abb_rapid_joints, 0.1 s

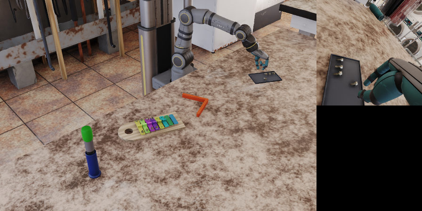R joints -14 0 1 101 11 43 -11, 484 152 72, -3 7 -100, 93 36 0, 5, tips 13 26 105, 13 52 106, 5 37 62. Torso joints 260. Base. Camera 1354 -1260 967, -63 52 -58, 65 76 -3
MoveAbsJ [-13.7,0.2,0.9,100.5,11.0,43.2,-10.9], vmax, fine, tool0;
g_MoveTo 5.0;
Set_thumb [12.7,26.5,105.0];
Set_index [13.2,51.6,105.7];
Set_middle [5.1,36.6,62.2];
Set_torso [260.2];
Set_base [0.0,0.0,0.0];

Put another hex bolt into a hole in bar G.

MoveAbsJ [-13.0,2.6,0.8,98.2,16.2,44.7,-26.5], vmax, fine, tool0;
g_MoveTo 5.5;
Set_thumb [12.5,26.6,105.0];
Set_index [12.7,51.9,105.8];
Set_middle [5.1,36.5,61.5];
Set_base [0.0,0.1,0.0];
